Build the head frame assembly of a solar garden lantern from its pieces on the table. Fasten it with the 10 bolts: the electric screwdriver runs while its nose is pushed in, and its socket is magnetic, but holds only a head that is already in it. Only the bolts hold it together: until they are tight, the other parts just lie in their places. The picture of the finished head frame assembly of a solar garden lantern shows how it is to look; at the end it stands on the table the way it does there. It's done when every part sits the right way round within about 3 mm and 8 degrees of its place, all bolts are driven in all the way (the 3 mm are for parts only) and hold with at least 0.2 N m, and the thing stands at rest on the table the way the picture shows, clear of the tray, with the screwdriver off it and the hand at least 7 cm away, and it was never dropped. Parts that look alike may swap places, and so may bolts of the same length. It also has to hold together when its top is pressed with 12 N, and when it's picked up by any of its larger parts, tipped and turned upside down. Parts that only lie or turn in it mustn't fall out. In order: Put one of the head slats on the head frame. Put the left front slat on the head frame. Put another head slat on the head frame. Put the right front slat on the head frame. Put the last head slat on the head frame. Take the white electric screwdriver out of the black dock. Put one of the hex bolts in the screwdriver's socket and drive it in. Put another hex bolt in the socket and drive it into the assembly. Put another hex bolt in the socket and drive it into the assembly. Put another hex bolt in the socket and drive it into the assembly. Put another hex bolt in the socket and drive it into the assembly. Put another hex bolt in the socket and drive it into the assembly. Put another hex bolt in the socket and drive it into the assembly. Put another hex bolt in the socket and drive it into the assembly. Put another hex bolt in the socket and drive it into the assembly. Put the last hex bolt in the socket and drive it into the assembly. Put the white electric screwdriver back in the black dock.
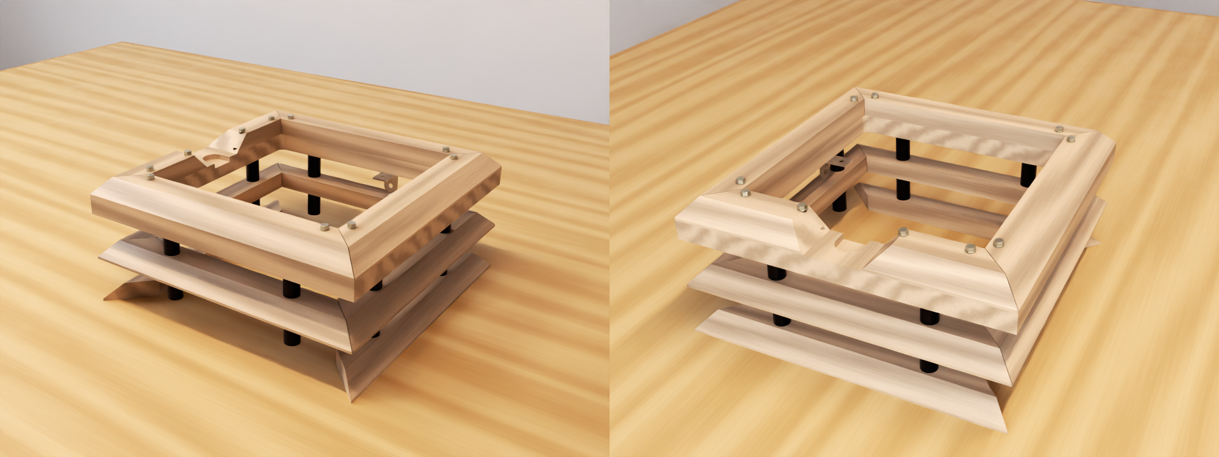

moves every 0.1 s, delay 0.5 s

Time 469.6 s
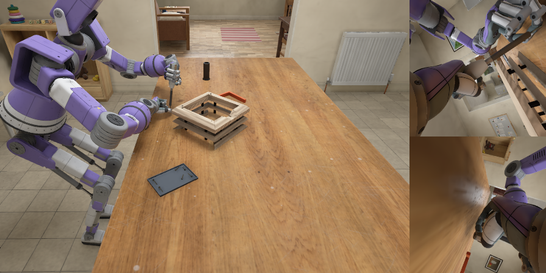C533 R458649549579539547448504585000t517540606i520550607m507545563r490543556e422608436 L474609543571505430569514571000t535436603i520463569m505464568r491468564e394625625

L501489501
L502486502t498495497
Ri500496498 L502484503r499489487
L502483503m501490489
L501486502
L501490502
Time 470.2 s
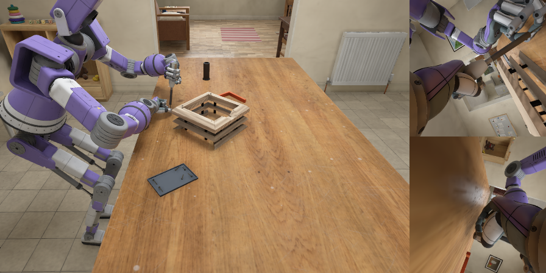C533 R458649549579539547448504585000t517540606i520550607m507545563r490543556e422608436 L474606544571505430569515571000t535435602i520463569m505464568r490468564e395624626

L501494501
Lt498494497
hold
Lr500489487
Lt498494496
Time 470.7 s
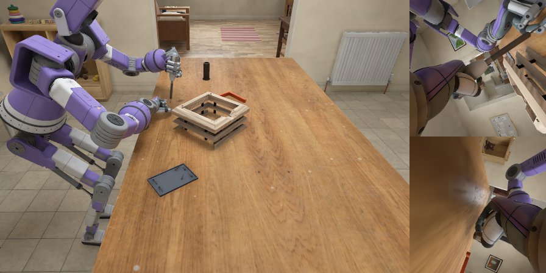C533 R458649549579539547448504585000t517540606i519550608m507545563r490543556e422608436 L475599545571505430569515571000t534435602i520463569m506464568r491468564e397621627

Lm500490489
Li502493488
hold
Lt499496497
Lt500499499
Lr499489487
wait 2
Lt499498499m499490489
Lr498489488
Li501493488
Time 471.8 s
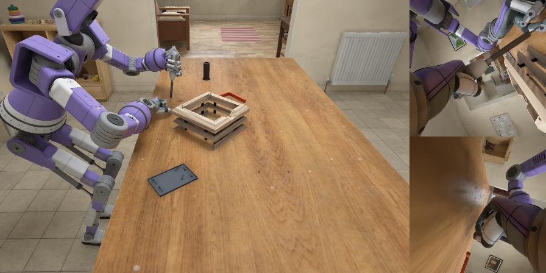C533 R458649549579539547448504585000t517540606i519550608m507545563r490543556e422608436 L476599545571505430569515571000t535436602i520463569m506464568r491468564e397621626

hold
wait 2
Lt498497499m500490489
hold
Lt498496498
hold
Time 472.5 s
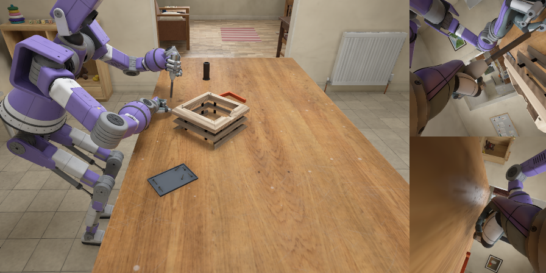C533 R458649549579539547448504585000t517540606i519550608m507545563r490543556e422608436 L476599545571505430569515571000t536436603i520463569m505464568r490468564e397621626

hold
Lt498495497m501490489
Lr499489488
hold
Lt499498498
Lt499498499
Lt500499499
Lt499498499i501492489
hold
Lt499497498m500490489r500489487
hold
Lt499496498
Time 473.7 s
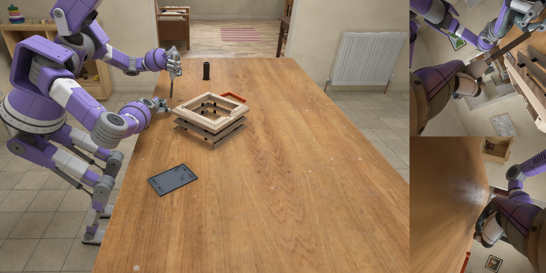C533 R458649549579539547448504585000t517540606i519550608m507545563r490543556e422608436 L476599545571505430569515571000t535437603i520463569m506464568r491468564e397621626

hold
Lt498496498
hold
Lt498496498m499490489
Lr499489488
Rt501502498i500500498m500500502r500499502 Lt498495497
R499500499t500497499i499506500m500499507r500497506 L500498500
R498500498t501494500i499510500r500499507
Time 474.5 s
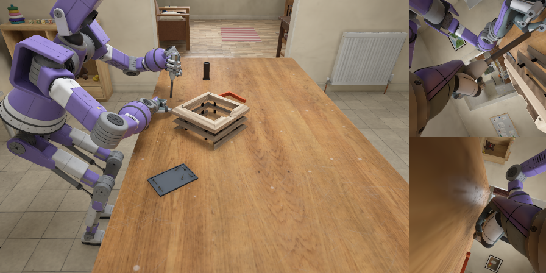C533 R458649549579539547448504585000t517540606i519550608m507545563r490543556e422608436 L476599545571505430569515571000t535436602i520463569m506464568r491468564e397621626

R497500498r500499506 L500498500
R497498498t500496501m500500502r500499505 L500498500r498489487
R496497497m500500502 L500497500t499494497m500490489
R493493496 L500497500
R491489494500501500500m499500502 L500496500
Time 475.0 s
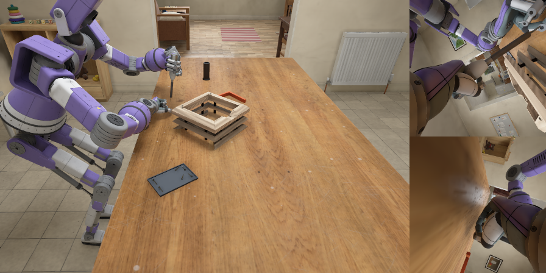C533 R458649549579539547448504585000t518536606i519557607m507544569r490541562e422608436 L476598545571505430569515571000t534436602i520463569m505464568r491468564e398621627

R491484489499503501500m499500502 L500494501t498494496
R494479484498506503500m500500502 L500493502e502494504
R501475478497511506500m500500502 L500493501t498494495m501490489
R507473475497515508500 L500493501
R515472473496518509500 L501492501r499489487
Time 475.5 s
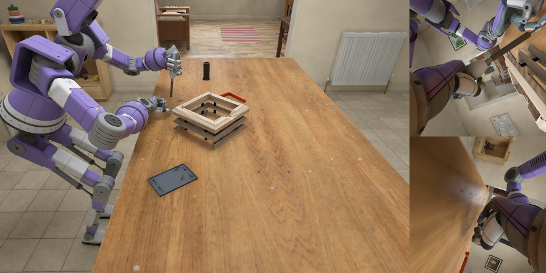C533 R455646547579539546448504585004t517534607i518560607m506544572r490540566e420607433 L476597545571505430569515571000t535435603i520463569m505464568r490468564e398620627

R521472472496519510500 L502490502i502493488
R526470472496520511500 L503489502
R527470473497520512500e506466497 L503489502501499500500
R525472471498521512500 L505490500501498500500t499498499
R521476467499522512500 L508490499501497500500t500499500
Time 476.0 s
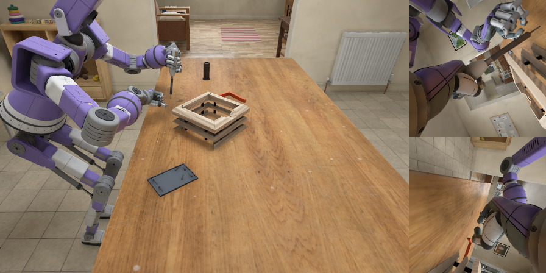C533 R456633535582550526467504594004t517534607i518560607m506544574r490540566e420596426 L476593545571505430569515571000t534435601i520463569m506464568r490468564e399618628

R515480461500523513500 L510490498502496499500t500499500
R508487458501523513500 L511490498502495499500i501493488r499489488e507490501
R503495456503524513500 L515491497502494499500t499498499m500490490
R499502456504524513500 L518492498503493499500
R496509456505524513500e479497482 L519493497503493499500
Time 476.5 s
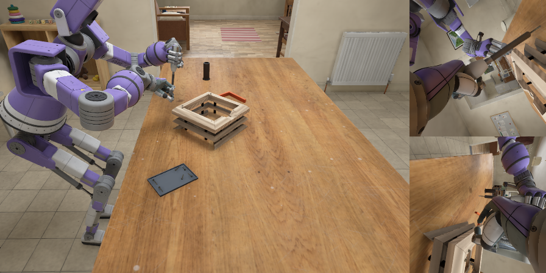C533 R469619517573568494504504600004t517534607i518560607m506544574r490540566e421581423 L479588546573505432567514573000t535436602i520463569m506464568r491468564e402616628

R495512457505524513500 L519492497503493499500t498497498m499490489e512489499
R497514456507524512500 L520492496503493499500
R500515456508525511500 L521490497503492499500t498496498
R504517455509525511500 L521492495504491499500
R508516455510525511500 L521492496504491499500t498496498
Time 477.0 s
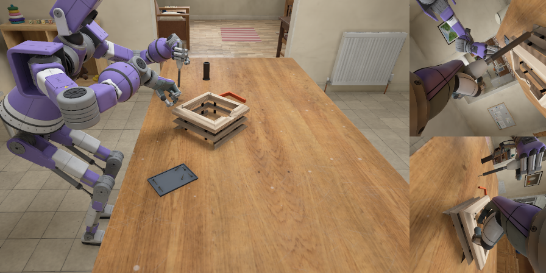C533 R469618493547584473544504590004t517534607i518560607m506544574r490540566e411577414 L487584545580505441559509580000t536437603i520463569m506464569r491468564e407612627

R510515454511526509500 L520494495503492499500
R511515453512526508500 L519496496503493499500r500489487
R511515452513525506500 L517498496503494499500t498495497m500490489e509490496
R510516451514525505500 L516498497503494499500t499497498
R510516452514525504500 L512499498502495500500t500498499
